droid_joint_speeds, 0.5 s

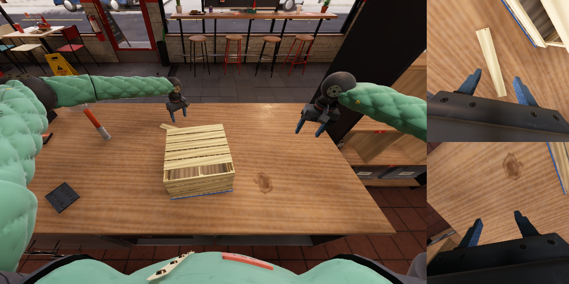R joints 57 73 -57 125 -97 95 -116, 605 -402 1062, 0 1 -100, 26 97 1, 70. L joints 87 37 -106 85 88 -72 90, 882 208 916, 1 1 -100, -66 75 0, 70. Torso joints 765. Base. Head 0 48. Camera 143 -3 1522, 66 0 -75, 0 -100 0

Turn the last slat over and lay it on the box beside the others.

[0.01, 0.00, 0.01, 0.00, 0.01, 0.01, 0.00, 0.37, -0.18, -0.13, -0.01, -0.34, 0.03, 0.10, 0.61, 0.37, -0.009, 0.000, 0.000, 0.000, 0.00, 0.00]
